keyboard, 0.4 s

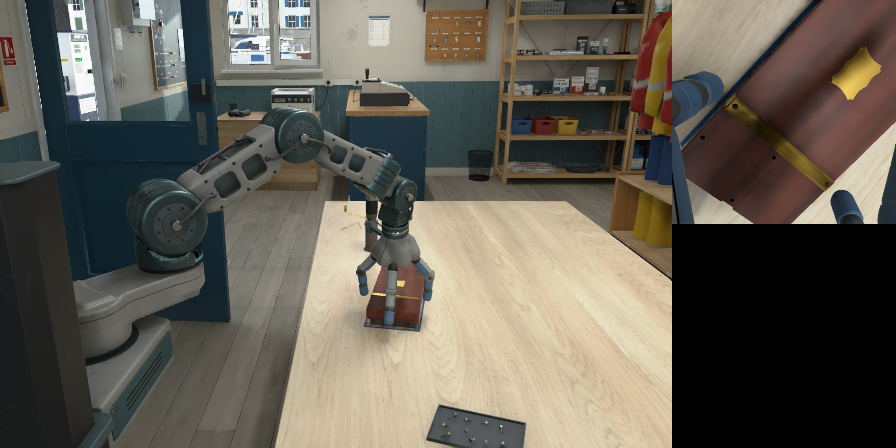R 134 554 1245, 4 98 20, 98 0 -21, 127, tips 0 -73 157, 124 0 138, 0 73 158, -124 0 139. Base. Camera 1374, 0 30 95, 100 1 0

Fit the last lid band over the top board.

> d2 r29 w1 k8 j2 x1
